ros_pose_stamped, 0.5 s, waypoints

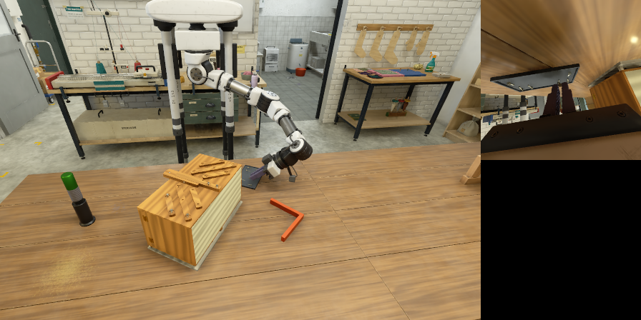R 697 184 798, -28 -69 -67, 93 -37 0, 6. Base. Camera 1471 -5 1380, -83 14 -54, 16 99 2
pose: {position: {x: 0.6969, y: 0.1842, z: 0.7981}, orientation: {x: 0.757, y: 0.511, z: -0.336, w: 0.230}}
gripper: {position: 0.0062}
base: {forward: 0.0000, left: 0.0000, turn_left: 0.000}

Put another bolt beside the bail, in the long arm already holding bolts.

pose: {position: {x: 0.7471, y: 0.1115, z: 0.9756}, orientation: {x: 0.825, y: 0.528, z: -0.157, w: 0.125}}
gripper: {position: 0.0002}
base: {forward: 0.0000, left: 0.0003, turn_left: 0.000}
